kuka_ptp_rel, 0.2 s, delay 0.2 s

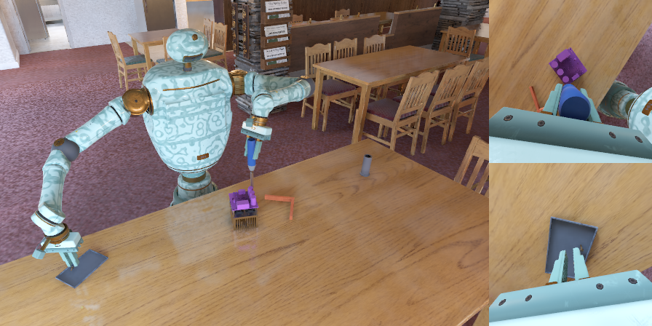R joints 35 71 -39 63 109 -89 43, 405 -611 51, 0 7 -100, -53 -85 -6, 13. L joints 100 42 -86 120 117 -88 34, 435 90 279, 12 -32 -94, -94 -35 0, 32. Torso joints 321. Base. Camera 1409 -492 930, -74 42 -52, 50 86 -2

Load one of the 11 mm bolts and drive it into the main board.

R: PTP_REL {A1 0.02, A2 -0.08, A3 0.05, A4 -0.31, A5 -0.02, A6 0.04, A7 -0.27}
L: GRIP(0.1)
